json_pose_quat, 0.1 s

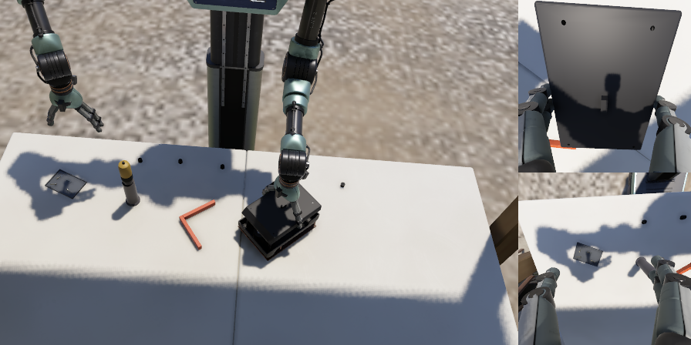R 311 -467 1018, 0 0 -100, 0 100 0, 126, tips 0 -75 146, 12 74 147, -12 74 147. L 476 190 883, 0 1 -100, 75 66 0, 126, tips 0 77 144, 12 -78 144, -12 -78 144. Base. Camera 1280 49 2164, -59 4 -81, -4 100 7
{"right": {"position": [0.311, -0.467, 1.018], "rotation": [0.001, 0.000, 1.000, 0.001], "gripper": 0.126, "thumb": [0.000, -0.075, 0.146], "index": [0.012, 0.074, 0.147], "middle": [-0.012, 0.074, 0.147]}, "left": {"position": [0.476, 0.190, 0.883], "rotation": [0.003, -0.414, -0.910, -0.002], "gripper": 0.126, "thumb": [0.000, 0.077, 0.144], "index": [0.012, -0.078, 0.144], "middle": [-0.012, -0.078, 0.144]}, "base": [0.000, 0.000, 0.000]}

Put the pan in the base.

{"right": {"position": [0.311, -0.468, 1.018], "rotation": [0.002, 0.000, 1.000, 0.001]}, "left": {"position": [0.476, 0.187, 0.881], "gripper": 0.123, "thumb": [0.000, 0.056, 0.150], "index": [0.012, -0.062, 0.149], "middle": [-0.012, -0.061, 0.150]}}
